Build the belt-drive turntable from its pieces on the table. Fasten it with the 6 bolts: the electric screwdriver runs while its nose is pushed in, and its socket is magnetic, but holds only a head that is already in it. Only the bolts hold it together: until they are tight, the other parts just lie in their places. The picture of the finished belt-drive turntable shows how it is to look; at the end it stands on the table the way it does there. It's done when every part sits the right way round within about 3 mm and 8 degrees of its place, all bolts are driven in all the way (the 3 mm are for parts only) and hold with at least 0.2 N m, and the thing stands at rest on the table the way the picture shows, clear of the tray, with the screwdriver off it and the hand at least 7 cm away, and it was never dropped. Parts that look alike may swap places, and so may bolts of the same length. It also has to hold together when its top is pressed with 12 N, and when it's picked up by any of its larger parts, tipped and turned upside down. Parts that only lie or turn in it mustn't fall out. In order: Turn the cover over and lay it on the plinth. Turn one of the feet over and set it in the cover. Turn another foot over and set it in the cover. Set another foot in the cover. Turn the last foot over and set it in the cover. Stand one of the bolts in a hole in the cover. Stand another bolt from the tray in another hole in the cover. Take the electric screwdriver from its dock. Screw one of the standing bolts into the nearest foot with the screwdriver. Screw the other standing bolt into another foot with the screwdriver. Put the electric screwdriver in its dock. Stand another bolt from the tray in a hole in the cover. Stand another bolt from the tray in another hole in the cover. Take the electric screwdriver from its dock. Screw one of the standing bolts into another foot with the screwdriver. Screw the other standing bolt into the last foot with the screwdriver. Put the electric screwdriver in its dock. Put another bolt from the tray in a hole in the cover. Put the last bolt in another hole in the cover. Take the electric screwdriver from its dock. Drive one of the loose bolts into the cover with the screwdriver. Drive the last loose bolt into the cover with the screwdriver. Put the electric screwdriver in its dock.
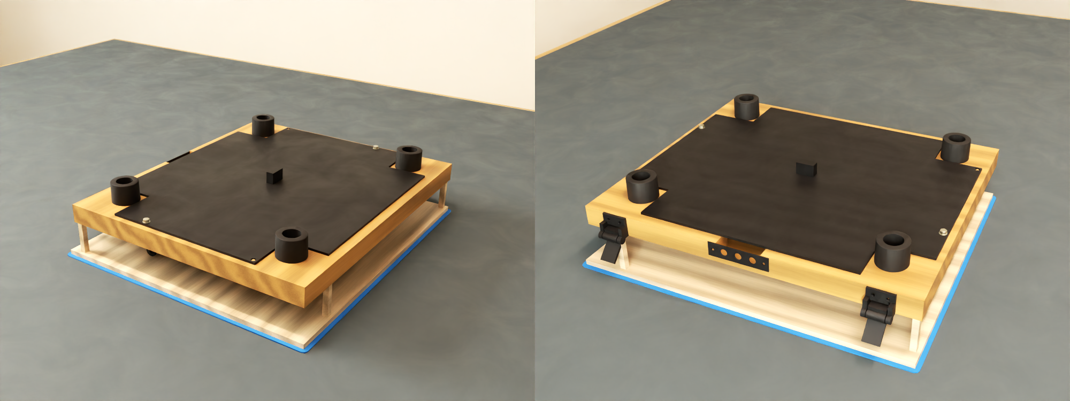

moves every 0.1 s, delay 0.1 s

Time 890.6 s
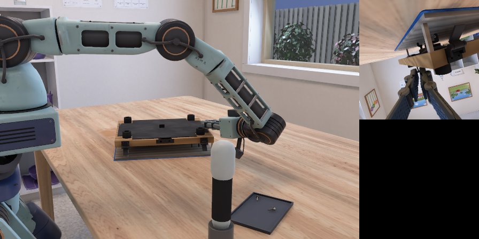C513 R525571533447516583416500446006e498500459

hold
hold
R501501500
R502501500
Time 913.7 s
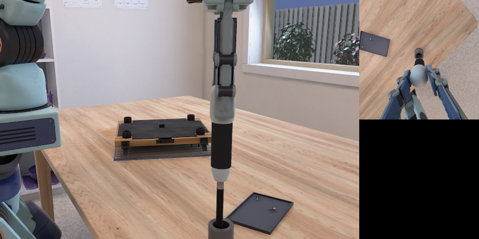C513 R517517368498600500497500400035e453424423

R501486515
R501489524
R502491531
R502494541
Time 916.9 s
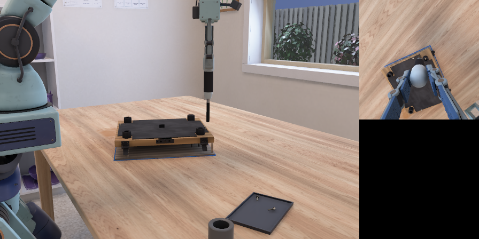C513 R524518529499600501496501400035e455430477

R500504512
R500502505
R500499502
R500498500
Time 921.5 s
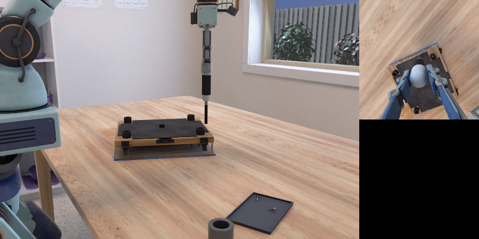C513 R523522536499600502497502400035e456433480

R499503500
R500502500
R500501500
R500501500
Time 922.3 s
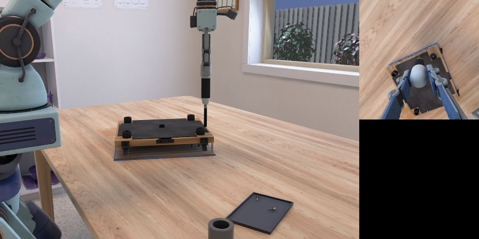C513 R523524536499600502497502400035e456433481

hold
R500501499
R500500499
R500500500
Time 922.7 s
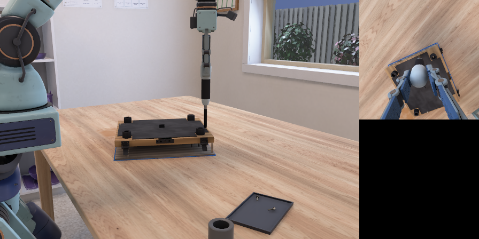C513 R523525536499600502497502400035e456433481

hold
R500499500
R500499500
hold
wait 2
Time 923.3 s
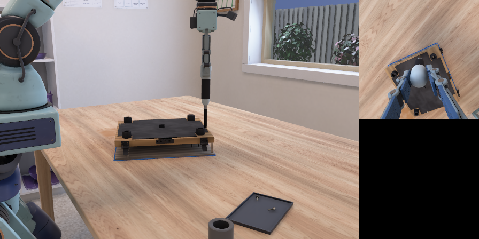C513 R523525536499600502497502400035e456433481

hold
hold
hold
hold
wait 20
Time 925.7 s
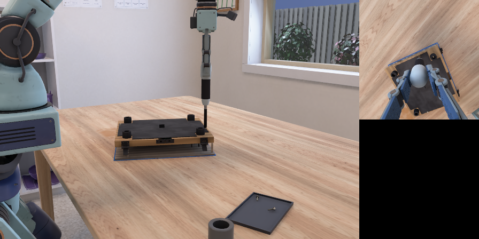C513 R523525536499600502497502400035e456433481

hold
hold
hold
hold
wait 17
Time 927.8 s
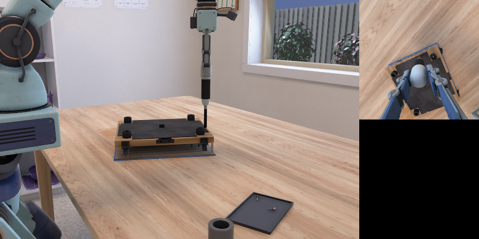C513 R523525536499600502497502400035e456433481

R500496500
R499491500
R498487504
R496487509
R494488517
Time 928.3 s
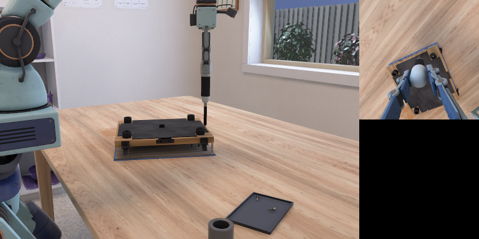C513 R522522537499600502496502400035e456433481

R492489525
R491490533
R489492540
R487492541
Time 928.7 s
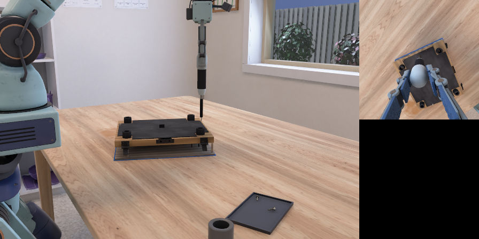C513 R519517547499600501496501400035e455436486

R487494538
R490496531
R492498527
R494500521
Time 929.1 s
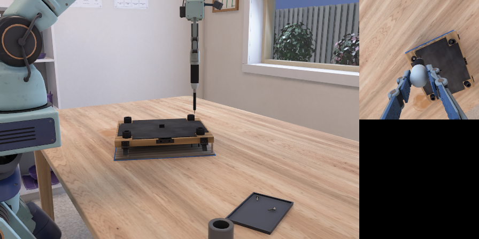C513 R514515564499600501496501400035e456444496

R496504514
R499504506
R500501502
hold
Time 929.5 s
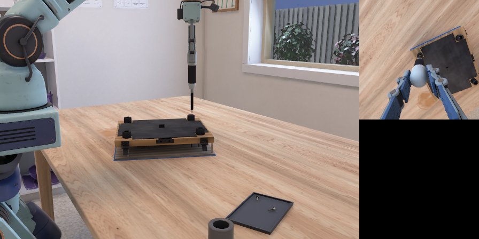C513 R512516570499600501496501400035e456448500

hold
hold
hold
hold
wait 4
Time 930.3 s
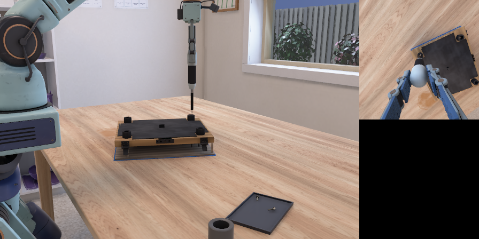C513 R512516570499600502496502400035e456448500

hold
hold
hold
hold
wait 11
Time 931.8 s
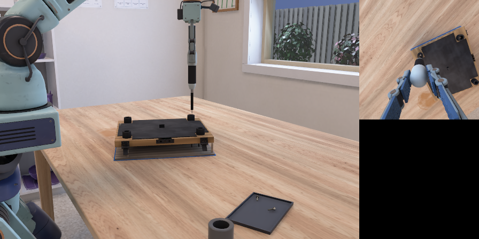C513 R512516570499600502496502400035e456448500

hold
hold
hold
R499500500
R497502500
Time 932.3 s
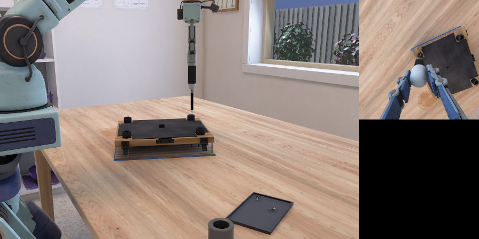C513 R512516570499600502496502400035e456448500

R496504500
R497504499
R498504499
R499504499
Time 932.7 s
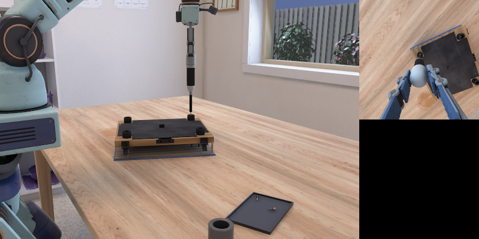C513 R511519570499600502496502400035e456447500

R499504500
R500504500
R500503500
R500501499
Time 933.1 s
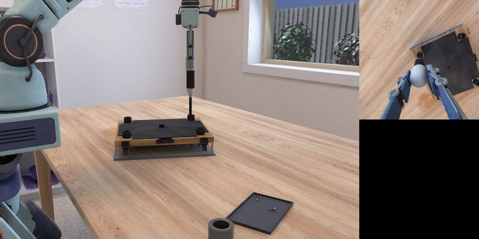C513 R511521570499600502496502400035e456447500

R499500499
R499500500
hold
R500500500
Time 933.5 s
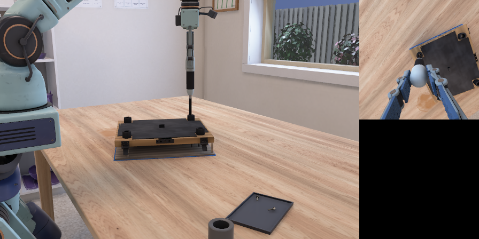C513 R511522570499600502496502400035e455447500

R500501500
R500499500
hold
hold
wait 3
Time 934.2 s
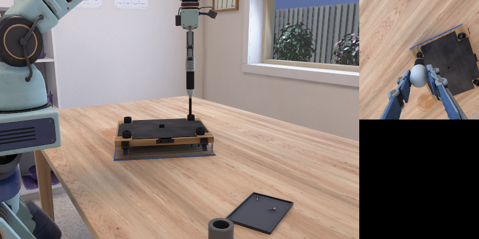C513 R511522570499600502496502400035e455447500

hold
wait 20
R501499500
R502499500
R503499500
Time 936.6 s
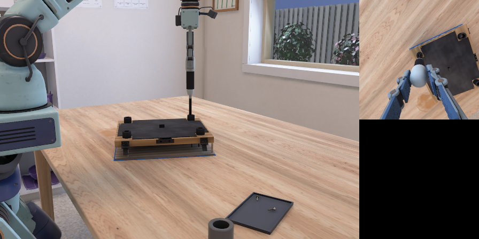C513 R511522570499600502496502400035e456447500

hold
R499499500
R498499499
R498499498
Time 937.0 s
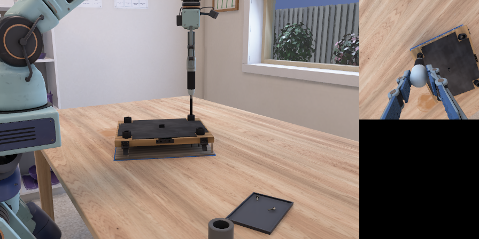C513 R511522570499600502496502400035e456448500

hold
R501499499
R502500500
R501500501
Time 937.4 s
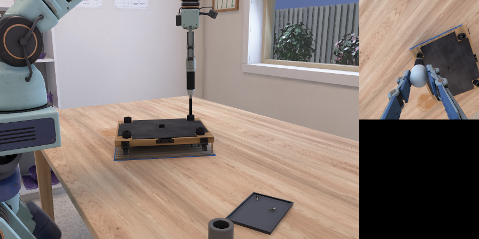C513 R511522570499600502496502400035e456447500

R500499501
hold
R499499500
hold
